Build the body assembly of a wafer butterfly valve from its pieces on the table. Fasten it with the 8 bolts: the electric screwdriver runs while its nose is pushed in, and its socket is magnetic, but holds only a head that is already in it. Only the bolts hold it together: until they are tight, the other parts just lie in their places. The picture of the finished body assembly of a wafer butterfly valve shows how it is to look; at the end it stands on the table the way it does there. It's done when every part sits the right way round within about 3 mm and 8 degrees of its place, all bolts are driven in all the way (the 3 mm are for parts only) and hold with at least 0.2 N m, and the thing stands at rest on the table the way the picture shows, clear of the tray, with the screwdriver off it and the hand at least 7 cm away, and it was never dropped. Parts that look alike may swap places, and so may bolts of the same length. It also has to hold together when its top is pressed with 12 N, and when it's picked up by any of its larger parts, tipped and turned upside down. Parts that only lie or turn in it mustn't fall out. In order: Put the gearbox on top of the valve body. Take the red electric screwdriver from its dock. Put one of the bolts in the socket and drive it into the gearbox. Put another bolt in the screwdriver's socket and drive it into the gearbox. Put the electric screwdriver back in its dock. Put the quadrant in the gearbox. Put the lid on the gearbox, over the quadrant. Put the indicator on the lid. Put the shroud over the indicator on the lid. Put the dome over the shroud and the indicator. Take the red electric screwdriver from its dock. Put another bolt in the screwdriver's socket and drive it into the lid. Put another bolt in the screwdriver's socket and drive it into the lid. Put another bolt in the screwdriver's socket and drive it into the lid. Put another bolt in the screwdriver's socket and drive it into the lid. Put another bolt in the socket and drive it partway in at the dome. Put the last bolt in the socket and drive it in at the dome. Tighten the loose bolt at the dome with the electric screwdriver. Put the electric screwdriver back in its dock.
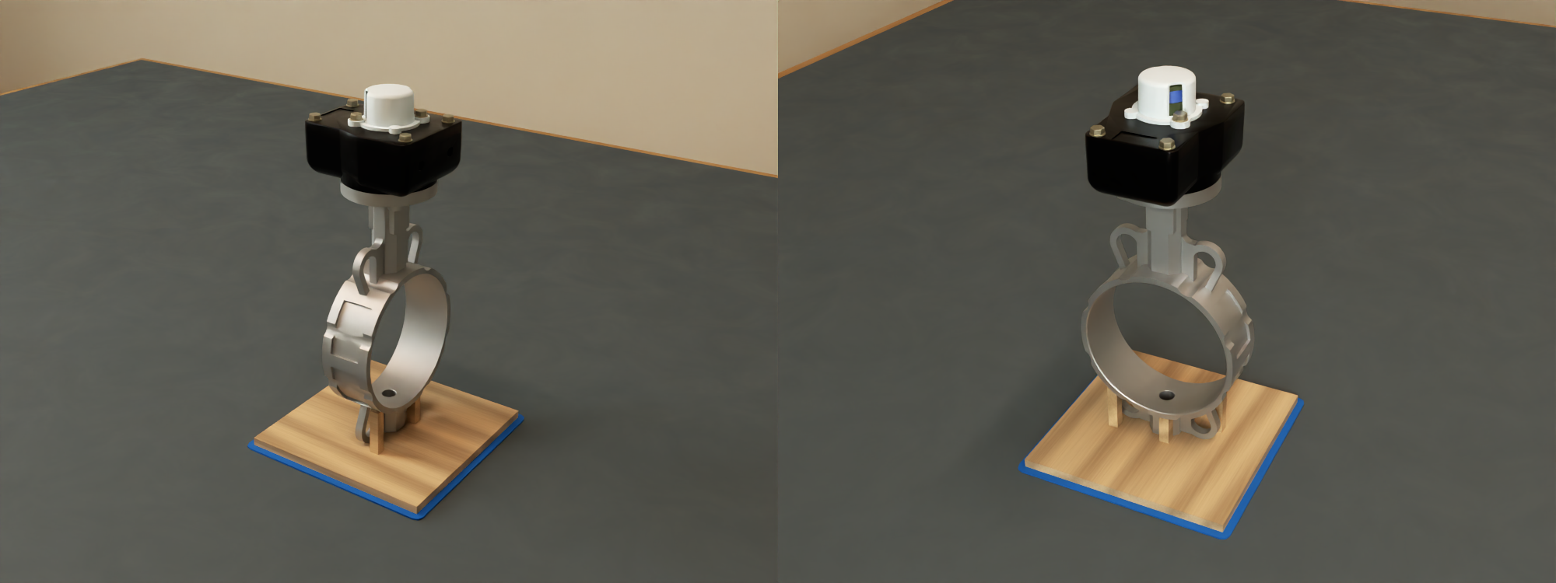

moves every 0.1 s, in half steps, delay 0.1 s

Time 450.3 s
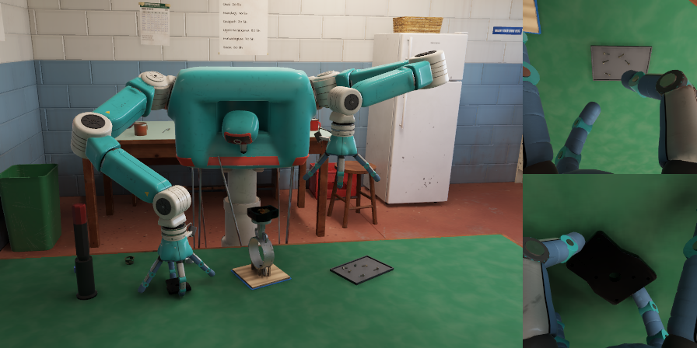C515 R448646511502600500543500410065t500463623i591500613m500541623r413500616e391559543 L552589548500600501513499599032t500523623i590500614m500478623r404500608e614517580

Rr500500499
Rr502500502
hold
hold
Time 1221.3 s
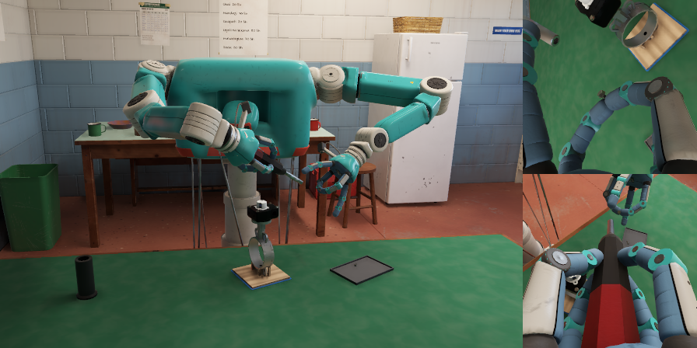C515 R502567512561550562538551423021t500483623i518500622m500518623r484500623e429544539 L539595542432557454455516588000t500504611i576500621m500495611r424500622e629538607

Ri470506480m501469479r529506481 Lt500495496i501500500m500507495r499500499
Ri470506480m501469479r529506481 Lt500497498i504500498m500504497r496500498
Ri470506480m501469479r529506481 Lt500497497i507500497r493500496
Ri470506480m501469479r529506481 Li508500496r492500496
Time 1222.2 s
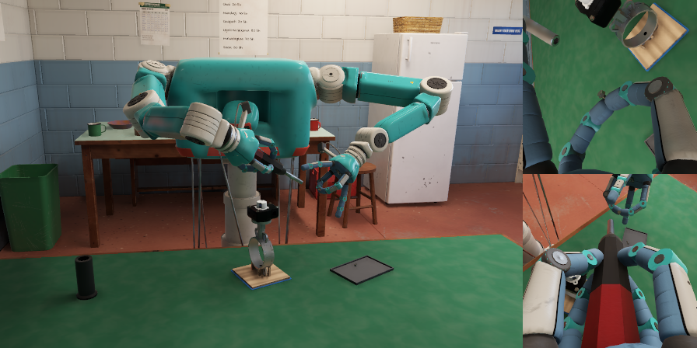C515 R502567512561550562538551423021t500483623i518500622m500518623r484500623e429544539 L539595542432557454455516588000t500504611i585500617m500495611r415500617e629538607

Ri470506480m501469479r529506481 Lm500507494r502500501
Ri470506480m501469479r529506481 Lt500494495i498500501m500508494
Ri470506480m501469479r529506481 Lt500496497i498500501m500506496
Ri470506480m501469479r529506481 Li500500501m500505497
Ri470506480m501469479r529506481 Li502500499r498500499
Ri470506480m501469479r529506481 Li503500498r497500498
Ri470506480m501469479r529506481 Li503500497r497500498
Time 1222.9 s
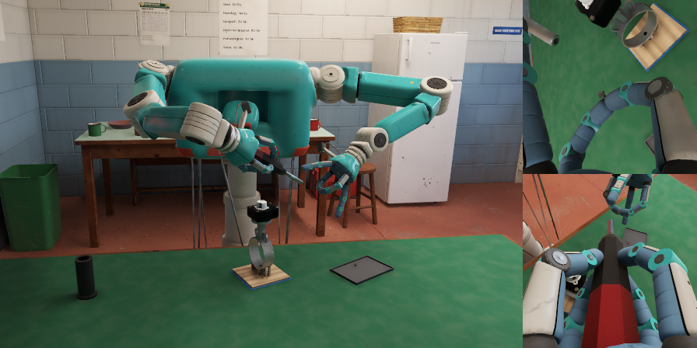C515 R502567512561550562538551423021t500483623i518500622m500518623r484500623e429544539 L539595542432557454455516588000t500504611i584500618m500495611r417500618e629538607

Ri470506480m501469479r529506481 Li502500498
Ri470506480m501469479r529506481 Li502500499r498500499
Ri470506480m501469479r529506481
Ri470506480m501469479r529506481
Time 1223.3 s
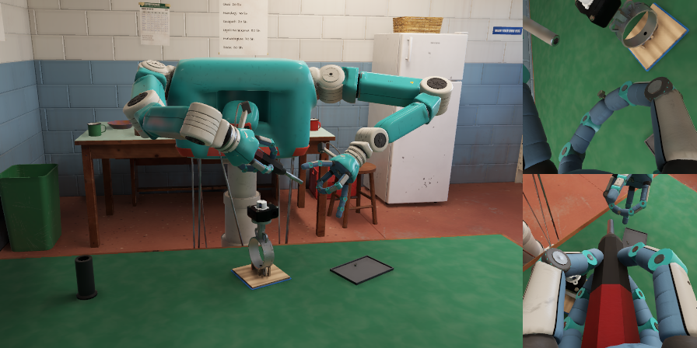C515 R502567512561550562538551423021t500483623i518500622m500518623r484500623e429544539 L539595542432557454455516588000t500504611i587500615m500495611r413500616e629538607

Ri470506480m501469479r529506481
Ri470506480m501469479r529506481
Ri470506481m501469479r529506481
Ri470506481m501469479r529506481
Ri470506481m501469479r529506481
Ri470506480m501469479r529506481
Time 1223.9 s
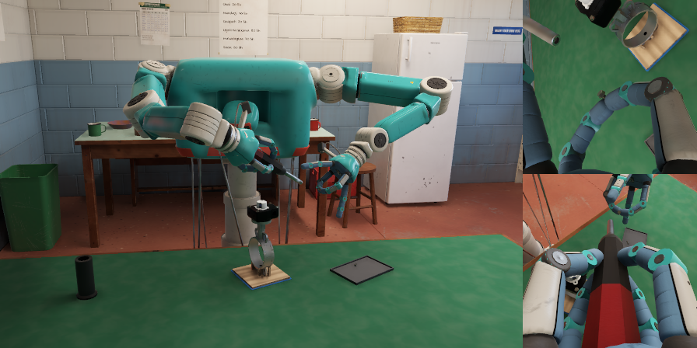C515 R502567512561550562538551423021t500483623i518500622m500518623r484500623e429544539 L539595542432557454455516588000t500504611i587500616m500495611r413500616e629538607

Ri470506480m501469479r529506481
Ri470506480m501469479r529506481
Ri470506480m501469479r529506481
Ri470506480m501469479r529506481
Ri470506480m501469479r529506481
Ri470506480m501469479r529506481
R512490508489494498500i470506480m501469479r529506481
R527482514479486496500i470506480m501469479r529506481
R538478518473480495500i470506480m501469479r529506481
R542478519469478495500i470506480m501469479r529506481
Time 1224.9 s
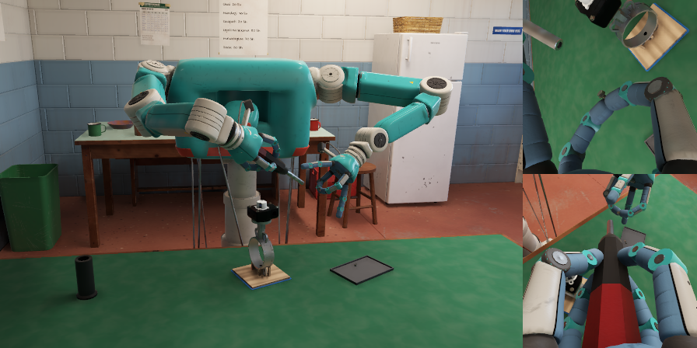C515 R506566514557555561544542421021t500483623i518500622m500518623r484500623e432541539 L539595542432558454455516588000t500504611i587500616m500495611r413500616e629538607

R542480519469478495500i470506480m501469479r529506481
R540482519469480495500i470506480m501469479r529506481
R530490521475486496500i470506480r529506481e506486501
R518496523483494495500i470506480r529506481
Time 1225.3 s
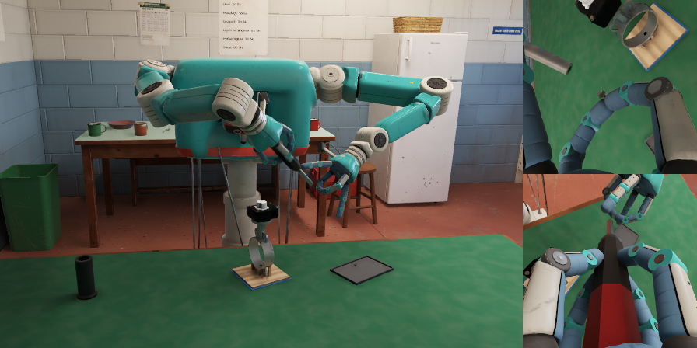C515 R514563517551565556557524421021t500483623i518500622m500518623r484500623e438537540 L539595542432557454455516588000t500504611i587500616m500495611r413500616e629538607

R507498517491498495500i470506480r529506481
R501498508496500499500t500520488i470506480m501468478r529506481 L498498502
Ri470506480m501468478r529506481
Ri470506480m501469479r529506481
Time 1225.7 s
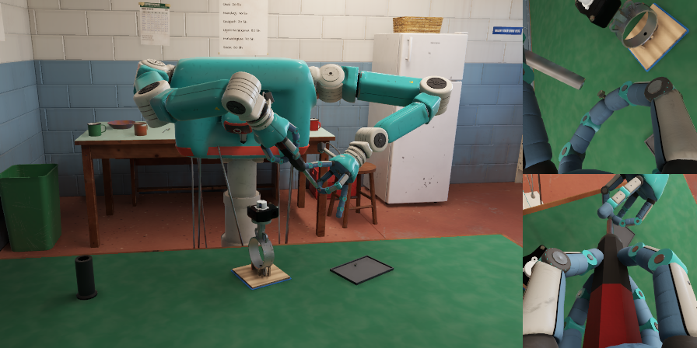C515 R516564520550569552559516421021t500483623i518500622m500518623r484500623e435538540 L538595542432558454455516588000t500504611i587500616m500495611r413500616e629538607

Ri470506480m501469479r529506481
R498494502i470506480m501469479r529506481
Ri470506480m501469479r529506481
Ri470506480m501469479r529506481
Ri470506480m501469479r529506481
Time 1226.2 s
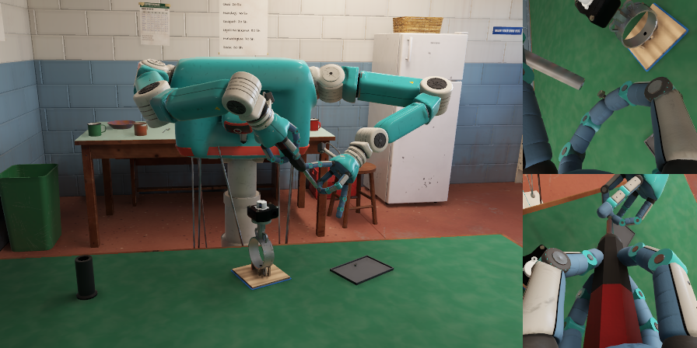C515 R516564520551569552559516421021t500483623i518500622m500518623r484500623e435538540 L539595542432557454455516588000t500504611i587500616m500495611r413500616e629538607

Ri470506480m501469479r529506481
Ri470506480m501469479r529506481
Ri470506480m501469479r529506481
Ri470506480m501469479r529506481
Ri470506480m501469479r529506481
Ri470506480m501469479r529506481 Lm500504497
Ri470506480m501469479r529506481
Ri470506480m501469479r529506481
Ri470506480m501469479r529506481
Ri470506480m501469479r529506481
Ri470506480m501469479r529506481
Ri470506480m501469479r529506481
Ri470506480m501469479r529506481
Ri470506480m501469479r529506481
Ri470506480m501469479r529506481
Ri470506480m501469479r529506481
Ri470506480m501469479r529506481
Ri470506480m501469479r529506481
Ri470506480m501469479r529506481
Ri470506480m501469479r529506481
Ri470506480m501469479r529506481
Ri470506480m501469479r529506481
Ri470506480m501469479r529506481 L496494501
Ri470506480m501469479r529506481 L494492499
Ri470506480m501469479r529506481 L493490497
Ri470506480m501469479r529506481 L493488497
Ri470506480m501469479r529506481 L493488497
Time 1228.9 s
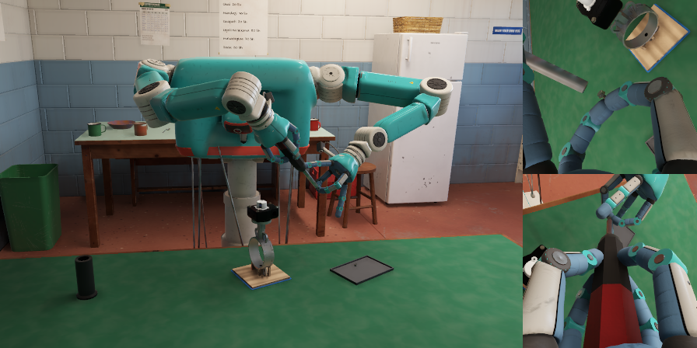C515 R516564520551569552559516421021t500483623i518500622m500518623r484500623e435538540 L538594541432558454455516588000t500504611i587500616m500495611r413500616e628538606

Ri470506480m501469479r529506481 L493490497
Ri470506480m501469479r529506481 L496492499
Ri470506480m501469479r529506481 L498492500
Ri470506480m501469479r529506481 L498492500
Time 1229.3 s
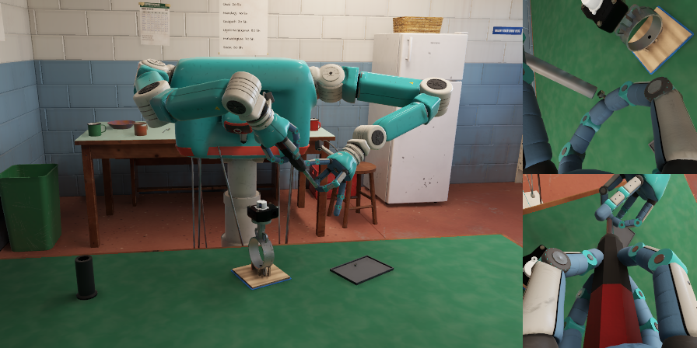C515 R516564520551569552559516421021t500483623i518500622m500518623r484500623e435538540 L536593540432558454455516588000t500504611i587500616m500495611r413500616e628538605

Ri470506480m501469479r529506481 L498494502
Ri470506480m501469479r529506481 L498494502
Ri470506480m501469479r529506481
Ri470506480m501469479r529506481
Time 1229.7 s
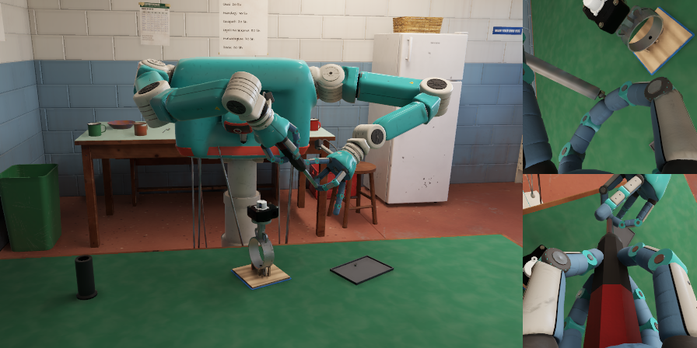C515 R516564520551569552559516421021t500483623i518500622m500518623r484500623e435538540 L536593540432558454455516588000t500504611i587500616m500495611r413500616e628538605

Ri470506480m501469479r529506481
Ri470506480m501469479r529506481
Ri470506480m501469479r529506481
Ri470506480m501469479r529506481
Ri470506480m501469479r529506481
Ri470506480m501469479r529506481
Ri470506480m501469479r529506481
Ri470506480m501469479r529506481
Ri470506480m501469479r529506481
Ri470506480m501469479r529506481
Ri470506480m501469479r529506481
Ri470506480m501469479r529506481
Ri470506480m501469479r529506481
Ri470506480m501469479r529506481
Ri470506480m501469479r529506481
Ri470506480m501469479r529506481
Ri470506480m501469479r529506481
Ri470506480m501469479r529506481
Ri470506480m501469479r529506481
Ri470506480m501469479r529506481
Ri470506480m501469479r529506481
Ri470506480m501469479r529506481
Ri470506480m501469479r529506481
Ri470506480m501469479r529506481
Ri470506480m501469479r529506481
Ri470506480m501469479r529506481
Ri470506480m501469479r529506481
Ri470506480m501469479r529506481
Ri470506480m501469479r529506481
Ri470506480m501469479r529506481
Ri470506480m501469479r529506481
Ri470506480m501469479r529506481
Ri470506480m501469479r529506481
Ri470506480m501469479r529506481
Ri470506480m501469479r529506481
Ri470506480m501469479r529506481
Ri470506480m501469479r529506481
Ri470506480m501469479r529506481
Ri470506480m501469479r529506481
Ri470506480m501469479r529506481
Ri470506480m501469479r529506481 L500494500
Ri470506480m501469479r529506481
Ri470506480m501469479r529506481
Ri470506480m501469479r529506481
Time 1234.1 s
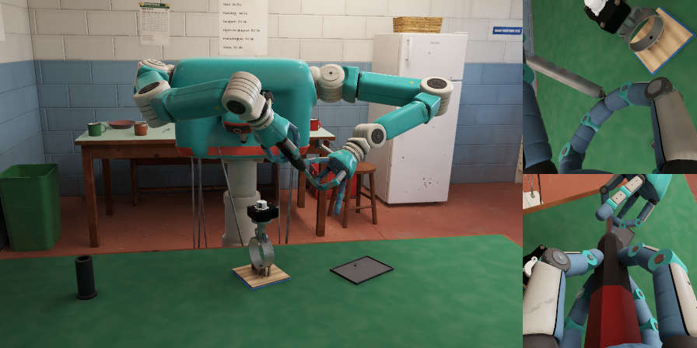C515 R516564520551569552559516421021t500483623i518500622m500518623r484500623e435538540 L536592540432557454455516588000t500504611i587500616m500495611r413500616e628538605

Ri470506480m501469479r529506481 Lm500504498
Ri470506480m501469479r529506481
Ri470506480m501469479r529506481
Ri470506480m501469479r529506481
Ri470506480m501469479r529506481
Ri470506480m501469479r529506481
Ri470506480m501469479r529506481
Ri470506480m501469479r529506481
Ri470506480m501469479r529506481
Ri470506480m501469479r529506481
Ri470506480m501469479r529506481
Ri470506480m501469479r529506481
Ri470506480m501469479r529506481
Ri470506480m501469479r529506481
Ri470506480m501469479r529506481
Ri470506480m501469479r529506481
Ri470506480m501469479r529506481
Ri470506480m501469479r529506481
Ri470506480m501469479r529506481
Ri470506480m501469479r529506481
Ri470506480m501469479r529506481
Ri470506480m501469479r529506481
Ri470506480m501469479r529506481
Ri470506480m501469479r529506481
Ri470506480m501469479r529506481
Ri470506480m501469479r529506481
Ri470506480m501469479r529506481
Ri470506480m501469479r529506481
Ri470506480m501469479r529506481
Ri470506480m501469479r529506481
Ri470506480m501469479r529506481
Ri470506480m501469479r529506481
Ri470506480m501469479r529506481
Ri470506480m501469479r529506481
Ri470506480m501469479r529506481
Ri470506480m501469479r529506481
Ri470506480m501469479r529506481
Ri470506480m501469479r529506481
Ri470506480m501469479r529506481 L498496502502498500500
Ri470506480m501469479r529506481 L499494504509496496500
Ri470506480m501469479r529506481 L499494504515494493500
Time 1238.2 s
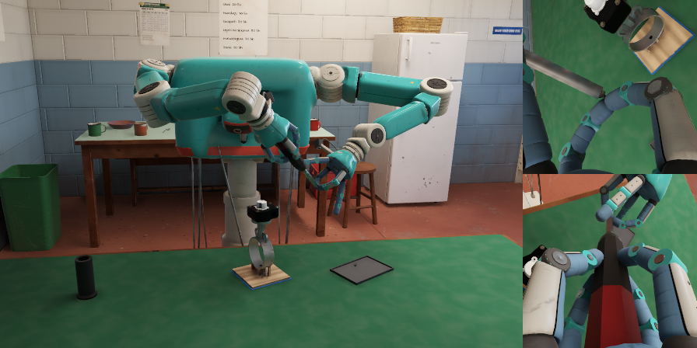C515 R516564520550569552559516421021t500483623i518500622m500518623r484500623e435538540 L536592540433558455454515587000t500504611i587500616m500495611r413500616e628538605

Ri470506480m501469479r529506481 L499492504517492493500
Ri470506480m501469479r529506481 L498492502519492493500
Ri470506480m501469479r529506481 L500492502519492493500
Ri470506480m501469479r529506481 L500494502515494493500
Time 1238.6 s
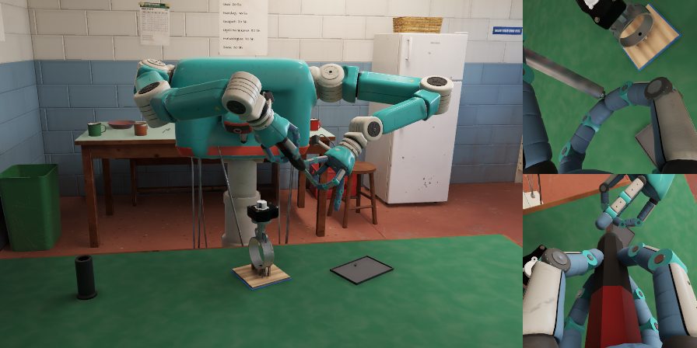C515 R516564520550569552559516421021t500483623i518500622m500518623r484500623e435538540 L536592541439568460449506586000t500504611i587500616m500495611r413500616e627537602

Ri470506480m501469479r529506481
Ri470506480m501469479r529506481 L498496502
Ri470506480m501469479r529506481
Ri470506480m501469479r529506481 L500494500
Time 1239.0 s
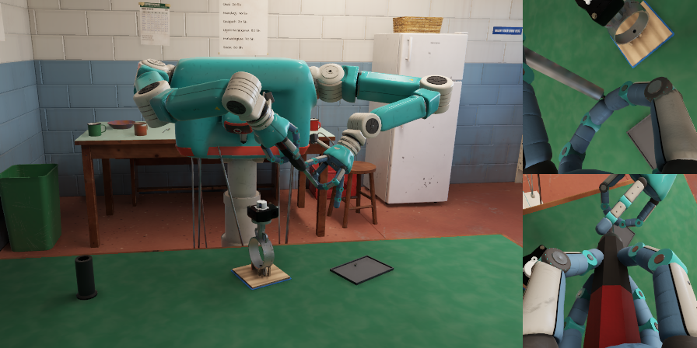C515 R516564520551569552559516421021t500483623i518500622m500518623r484500623e435538540 L536592541441571462448503585000t500504611i587500616m500495611r413500616e626536600

Ri470506480m501469479r529506481
Ri470506480m501469479r529506481 L500494500
Ri470506480m501469479r529506481
Ri470506480m501469479r529506481
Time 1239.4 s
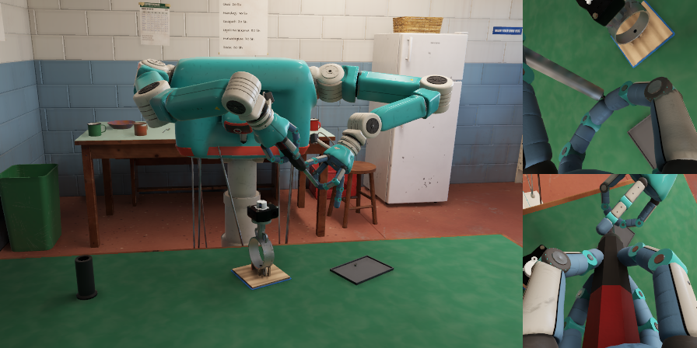C515 R516563520551569552559516421021t500483623i518500622m500518623r484500623e435538540 L536591540441571462448503585000t500504611i587500616m500495611r413500616e626536600

Ri470506480m501469479r529506480
Ri470506480m501469479r529506480
Ri470506480m501469479r529506480
Ri470506480m501469479r529506480
Ri470506480m501469479r529506480
Ri470506480m501469479r529506480
Ri470506480m501469479r529506480
Ri470506480m501469479r529506480
Ri470506480m501469479r529506480
Ri470506480m501469479r529506480
Ri470506480m501469479r529506480
Ri470506480m501469479r529506480
Ri470506480m501469479r529506480
Ri470506480m501469479r529506480
Ri470506480m501469479r529506480
Ri470506480m501469479r529506480
Ri470506480m501469479r529506480
Ri470506480m501469479r529506480
Ri470506480m501469479r529506480
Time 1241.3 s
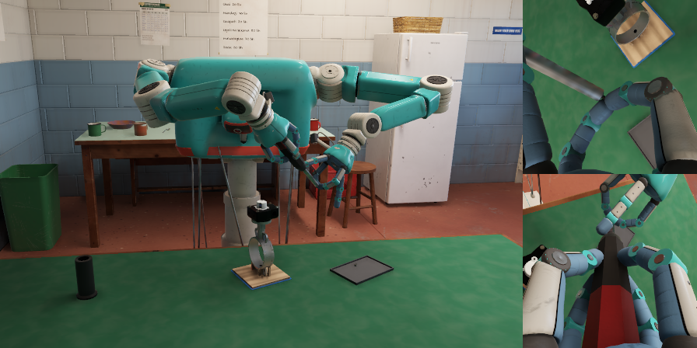C515 R516563520551569552559516421021t500483623i518500622m500518623r484500623e435538540 L536591540441571462448503585000t500504611i587500616m500495611r413500616e626536600

Ri470506480m501469479r529506480
Ri470506480m501469479r529506480
Ri470506480m501469479r529506480
Ri470506480m501469479r529506480
Ri470506480m501469479r529506480
Ri470506480m501469479r529507480
Ri470506480m501469479r529507480
Ri470506480m501469479r529507480
Ri470506480m501469479r529507480
Ri470506480m501469479r529507480 L498494502
Ri470506480m501469479r529507480
Ri470506480r529507480 L498494502
Ri470506480r529507480 L499494504
Ri470506480r529507480 L499494504
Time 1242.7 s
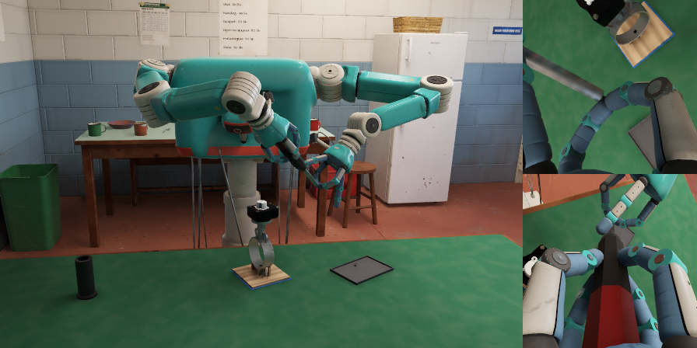C515 R516563520551569552559516421021t500483623i518500622m500518623r484500623e435538540 L536591541441571462448503585000t500504611i587500616m500495611r413500616e626536600

Ri470506480r529507480 L499494504
Ri470506480r529507480
Ri470506480r529507480
Ri470506481r529507481 L498496502
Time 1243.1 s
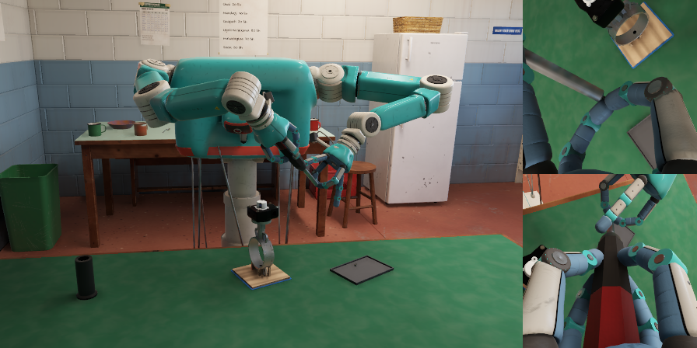C515 R516563520551569552559516421021t500483623i518500622m500518623r484500623e435538540 L536591541441571462448503585000t500504611i587500616m500495611r413500616e627535600

Ri470506481r529507481
Ri470506481r529507481 L496494501
Ri470506481r529507481
Ri470506480r529507480
Ri470506480r529507480 L500494500
Ri470506480r529507480
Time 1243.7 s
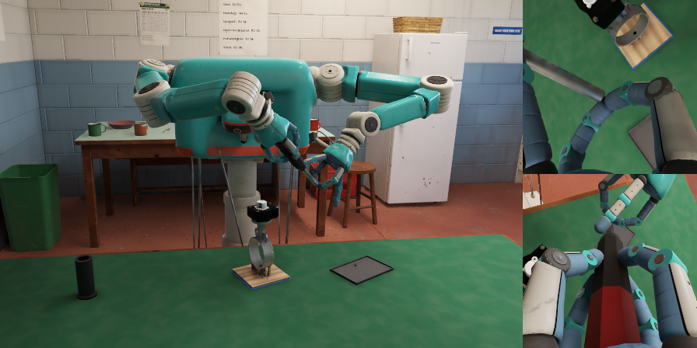C515 R516563520551569552559516421021t500483623i518500622m500518623r484500623e435538540 L536591541441571462448503585000t500504611i587500616m500495611r413500616e626536599

Rt500519489i471506481r529507481
Ri471506481r529507481
Ri471506481r529507481 Lm500505497
Ri470506481r529507481
Ri471506481r529507481
Ri471506481r529507481
Ri471506481r529507481
Ri471506481r529507481
Ri471506481r529507481
Ri471507481r529507481
Ri471507481r529507481
Ri471507481r529507481
Ri471507481r529507481
Ri471507481r529507481
Ri471507481r529507481
Ri471507481r529507481
Ri471507481r529507481
Ri471507481r529507481
Ri471507481r529507481
Ri471507481r529507481
Ri471507481r529507481
Ri471507481r529507481
Ri471507481r529507481
Ri471507481r529507481
Ri471507481r529507481
Ri471507481r529507481
Ri471507481r529507481
Ri471507481r529507481
Ri471507481r529507481
Ri471507481r529507481 L499496504
Ri471507481r529507480
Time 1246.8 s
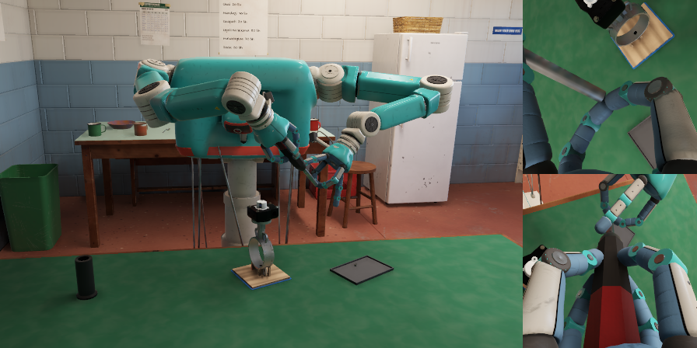C515 R516563520551569552559516421021t500483623i518500622m500518623r484500623e435538540 L536591541441571462448503585000t500504611i587500616m500495611r413500616e626536599

Ri471507481r529507481 L501494504m500505496
Ri471507481r529507481
Ri471507481r529507481 L500496502
R500496502505506503500i471507481r529507480
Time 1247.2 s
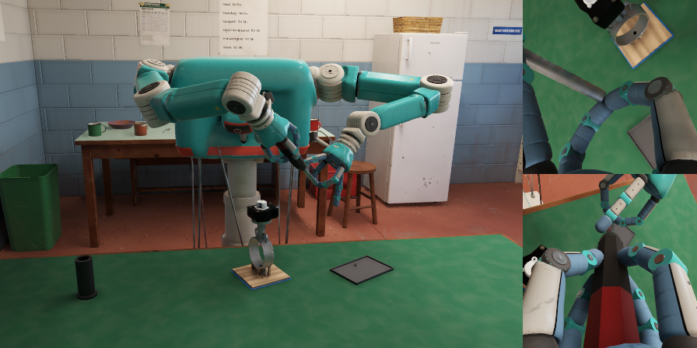C515 R516563520551569552559516421021t500483623i518500622m500518623r484500623e435538540 L536591541441571462448503585000t500504611i587500616m500495611r413500616e627535600

R500496502510514510500i471507481r529507480
R500496502513518514500i471507481r529507480
R498494502513518514500i471507481r529507480
R498496502513518514500i471507481r529507480
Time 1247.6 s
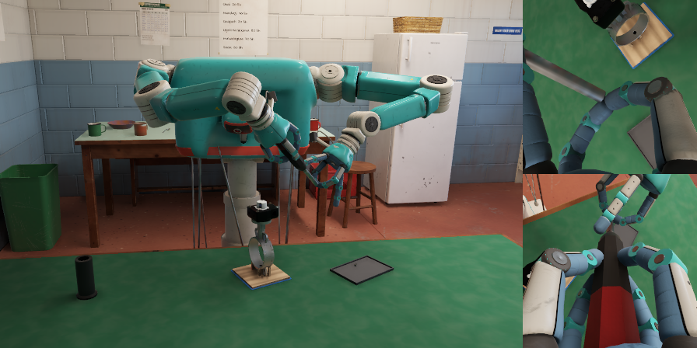C515 R516564520551569552552525418021t500483623i518500622m500518623r484500623e435538540 L536591541441571462448503585000t500504611i587500616m500495611r413500616e627535600

R498496502513518514500i471507481r529507480
R500496502505510507500i471507481r529507480
R500494502498498498500i471507481r529507480
Ri471507481r529507480 Lt500497498
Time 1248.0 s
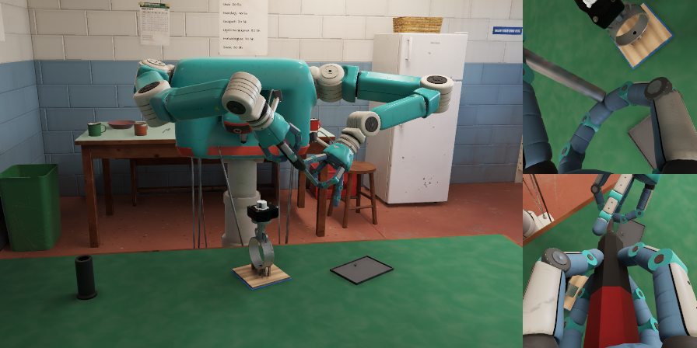C515 R516564520550569552540535415021t500483623i518500622m500518623r484500623e435538540 L536591541441571462448503585000t500504611i587500616m500495611r413500616e626535600

R498494502498498498500i471507481r529507480 Lm500506496
Ri471507481r529507480
R500496502i471507481r529507480
Ri471507481r529507480 Lt500497498
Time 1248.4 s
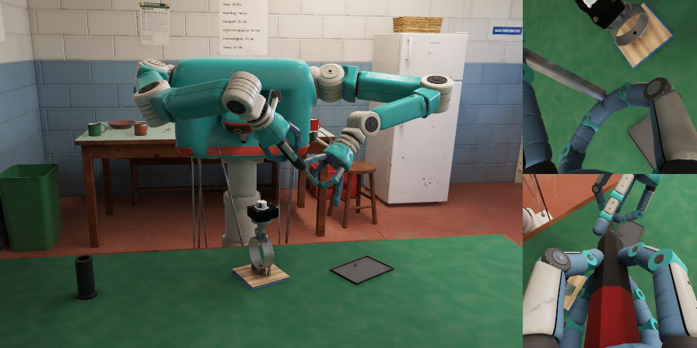C515 R516564520550569552542533416021t500483623i518500622m500518623r484500623e435538540 L536591541441571462448503585000t500503610i587500616m500495611r413500616e626535600

Ri471507481r529507480 Lm500506495
R498494502i471507481r529507481 Lt500496497i499500500m500507495r501500500
Ri471507481r529507481 Lt500495497i498500501m500508494r502500501
Ri471507481r529507480 Lt500495496i497500502m500509493r503500502
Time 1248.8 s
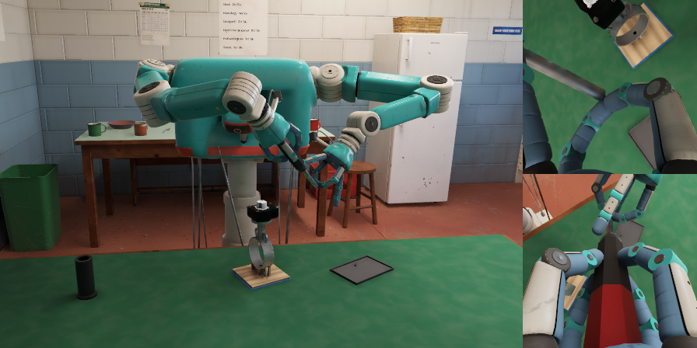C515 R516564520550569552542533415021t500483623i518500622m500518623r484500623e435538540 L536591541441571462448503585000t500503610i587500616m500496611r413500616e626535600

Ri471507481r529507480 Lt500494496i495500503m500510493r505500503
Ri471507481r529507480 Lt500494495i495500503m500511492r505500503
Ri471507481r529507481 Lt500493495m500511491
Ri471507481r529507481 Lt500493494i496500502m500512490r504500502
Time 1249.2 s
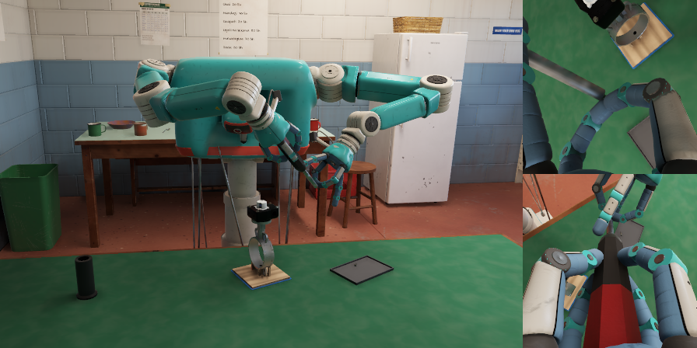C515 R516564520550569552542533415021t500483623i518500622m500518623r484500623e435538540 L536591541441571462448503585000t500503611i583500618m500496611r417500618e626535600

Ri471507481r529507481 Li496500502r504500502
Ri471507481r529507480 Li496500502r504500502
Ri471507481r529507480
Ri471507481r529507480 Li498500501r502500501
Ri471507481r529507481
Ri471507481r529507481
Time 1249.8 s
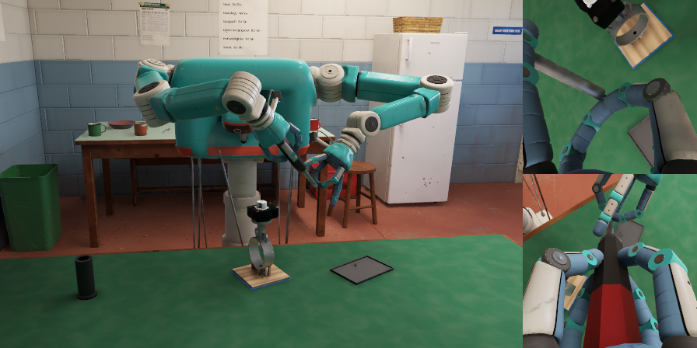C515 R516564520550569552542533415021t500483623i518500622m500518623r484500623e435538540 L536591541441571462448503585000t500502611i577500621m500496611r423500621e627535600

Ri471507481r529507481
Ri471507481r529507480
Ri471507481r529507480
Ri471507481r529507481
Ri471507481r529507481
Ri471507481r529507481
Ri471507481r529507480
Ri471507481r529507480
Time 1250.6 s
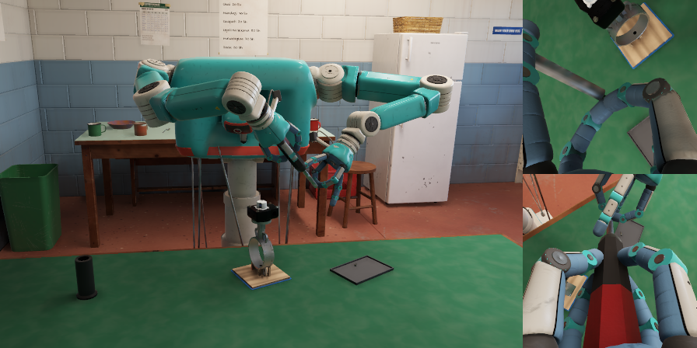C515 R516564520550569552542533415021t500483623i518500622m500518623r484500623e435538540 L536591541441571462448503585000t500502611i577500621m500496611r423500621e626535600

Ri471507481r529507481
Ri471507481r529507481
Ri471507481r529507481 Lt500494495m500511492
Ri471507481r529507480 L498496502m500510492
Ri471507481r529507480 Lt500494496m500509493
Ri471507481r529507481 L496496503t500495496
Ri471507481r529507481 Li501500499m500508494r499500499
Ri471507481r529507481 Lt500500498i508500496m500503496r493500496
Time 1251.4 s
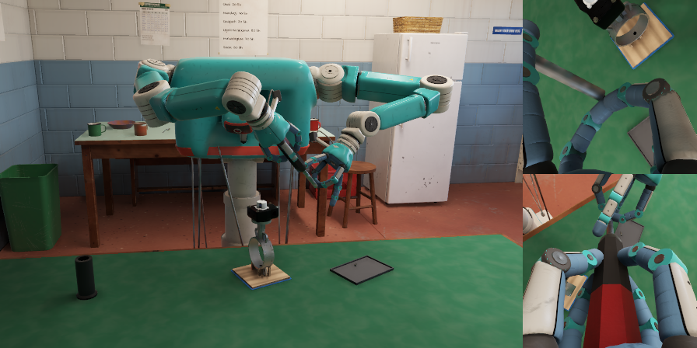C515 R516564520550569552542533415021t500483623i518500622m500518623r484500623e435538540 L536591541441571462448503585000t500502611i577500621m500496611r423500621e626536599

Ri471507481r529507480 Lt500506500i514500492m500496499r486500492
Ri471507481r529507480 Lt500509500i515500491m500493500r485500491
Ri471507481r529507481 Li513500490m500493501r489500492
Ri471507481r529507481 Li507500495r493500494
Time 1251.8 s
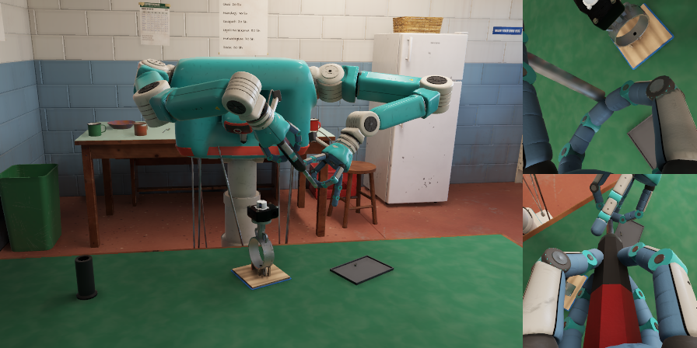C515 R516564520550569552542533415021t500483623i518500622m500518623r484500623e435538540 L535591541441571462448503585000t500507610i588500615m500494610r412500615e626536599

Ri471507481r529507481 Lt500501501i504500497r495500495
Ri471507481r529507480 Li503500497
Ri471507481r529507480
Ri471507481r529507481 Li502500498
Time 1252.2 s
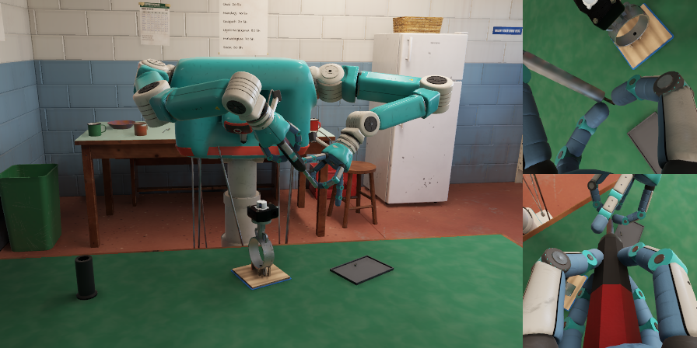C515 R516564520550569552542533415021t500483623i518500622m500518623r484500623e435538540 L535591541441571462448503585009t500511611i595500610m500489611r405500609e626536599

Ri471507481r529507481 Li502500498r500500501
Ri471507481r529507481 L500496502i502500498
Ri471507481r529507480 L503498504i502500498r500500501
Ri471507481r529507480
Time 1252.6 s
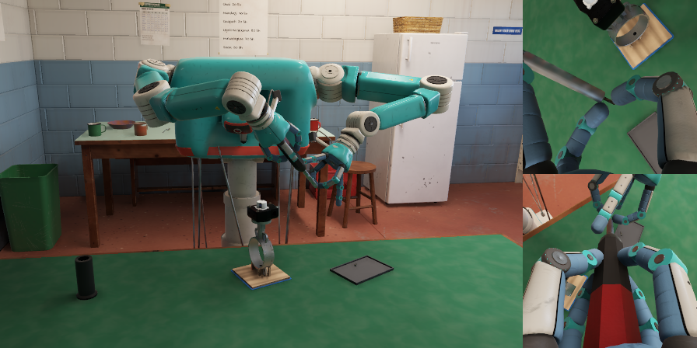C515 R516564520550569552542533415021t500483623i518500622m500518623r484500623e435538540 L535591541441571462448503585009t500511611i594500611m500489611r403500608e626536599

Ri471507481r529507481 L503500506i502500498
Ri471507481r529507481 L503502506
Ri471507481r529507481 L503502506r499500499
Ri471507481r529507480 Li502500498
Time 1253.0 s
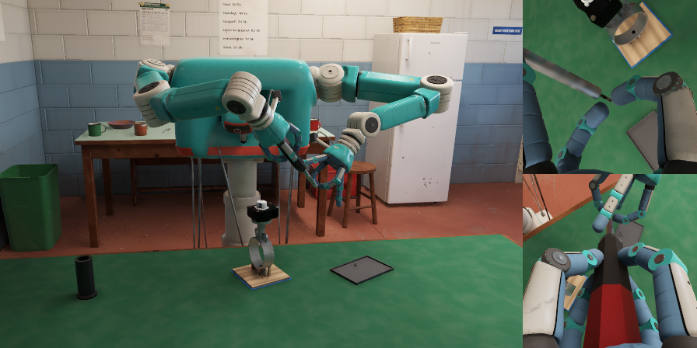C515 R516564520550569552542533415021t500483623i518500622m500518623r484500623e435538540 L536591542441571462448503585009t500511611i592500612m500489611r405500610e627536600

Ri471507481r529507480 L501498504r498500498
Ri471507481r529507481 Li502500498
Ri471507481r529507481 Li502500498
Ri471507481r529507481
Ri471507481r529507480
Ri471507481r529507480 Li504500497
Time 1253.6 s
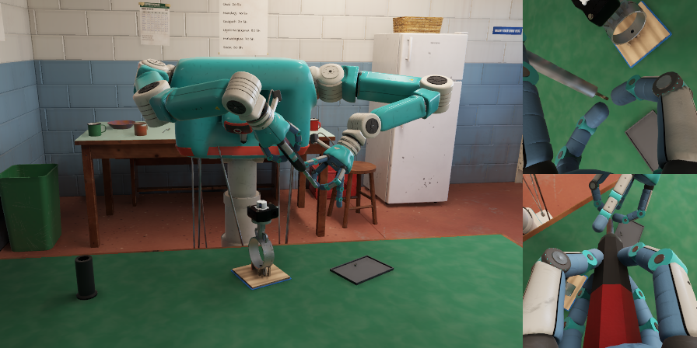C515 R516564520550569552542533415021t500483623i518500622m500518623r484500623e435538540 L537592542441571462448503585009t500511611i590500614m500489611r405500610e627536601

Ri471507481r529507481
Ri471507481r529507481
Ri471507481r529507481 Li503500497
Ri471507481r529507480 Li503500497
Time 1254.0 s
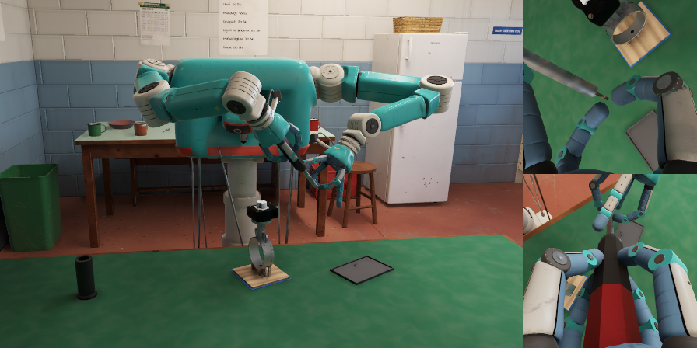C515 R516564520550569552542533415021t500483623i518500622m500518623r484500623e435538540 L537592542441571462448503585009t500511611i593500611m500489611r405500610e627536601

Ri471507481r529507480 Li503500497
Ri471507481r529507481 Li502500498
Ri471507481r529507481
Ri471507481r529507481
Ri471507481r529507480 Li502500498
Ri471507481r529507480 Li502500498
Ri471507481r529507481 Li502500498
Ri471507481r529507481
